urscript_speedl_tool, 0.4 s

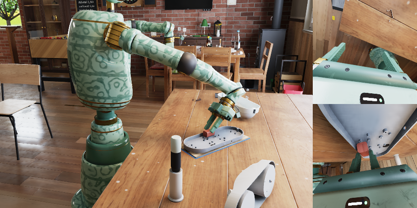R 228 491 1090, -59 71 -38, 54 0 -84, 25. L 98 297 1774, 14 99 4, -8 5 -100, 110. Base. Camera 542, -1 32 95, 100 2 0

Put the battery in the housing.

speedl(in_tool([-0.003, -0.001, 0.002, 0.00, 0.00, 0.00]), a=5) # right
rq_move(220) # right
speedl(in_tool([0.000, 0.000, 0.000, 0.00, 0.00, 0.00]), a=5) # left
rq_move(0) # left
set_base([0.000, 0.000, 0.000])
